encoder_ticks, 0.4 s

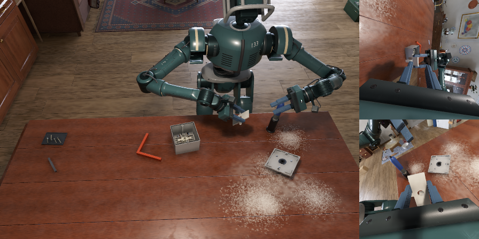R joints 74 51 -76 117 -72 44 -20, 412 -24 218, 7 83 -55, 97 -18 -15, 40. L joints 55 54 -40 113 -65 62 39, 439 100 294, 11 -89 -43, -20 -45 87, 32. Torso joints 340. Base. Camera 1177 -335 1121, -64 2 -77, 4 100 -1
2893,2631,1188,3385,1225,2550,1824,40,2673,2661,1594,3330,1306,2754,2487,32,340,0,0,2048

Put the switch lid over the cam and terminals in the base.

2704,2621,1370,3325,1542,2478,1632,30,2620,2605,1663,3331,1341,2761,2150,27,340,0,0,2048
